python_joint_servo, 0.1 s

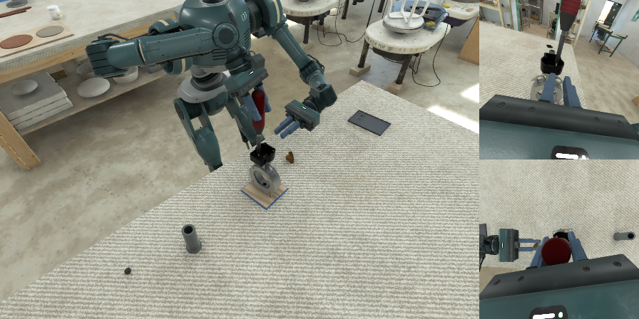R joints 125 51 -104 109 -86 74 -134, 505 -198 351, 49 10 -87, 20 -98 0, 35. L joints 44 15 -44 86 -80 55 -56, 488 -100 208, 0 -98 -20, -100 0 0, 16. Torso joints 358. Base. Camera 973 -618 836, -56 40 -73, 63 78 -5
right.servo_j([2.189, 0.889, -1.822, 1.901, -1.508, 1.298, -2.331])
right.gripper.move(0.035)
left.servo_j([0.770, 0.254, -0.766, 1.506, -1.397, 0.961, -0.980])
left.gripper.move(0.016)
torso.move(0.358)
base.move(0.000, 0.000, 0.000)

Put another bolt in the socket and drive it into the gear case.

right.servo_j([2.192, 0.888, -1.817, 1.899, -1.505, 1.304, -2.333])
right.gripper.move(0.000)
left.servo_j([0.771, 0.254, -0.766, 1.506, -1.397, 0.961, -0.978])
